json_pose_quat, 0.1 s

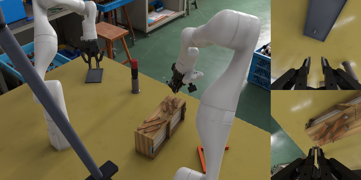R 503 35 191, 12 31 -94, -94 34 -1, 6. L 468 571 121, -23 -28 -93, 88 -46 -8, 30. Camera -348 -544 945, 57 56 -60, 68 -73 -4
{"right": {"position": [0.503, 0.035, 0.191], "rotation": [0.141, -0.568, 0.806, 0.092], "gripper": 0.006}, "left": {"position": [0.468, 0.571, 0.121], "rotation": [0.059, 0.837, 0.516, -0.172], "gripper": 0.030}}

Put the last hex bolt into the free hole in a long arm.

{"left": {"position": [0.472, 0.588, 0.101], "rotation": [0.056, 0.880, 0.448, -0.151]}}
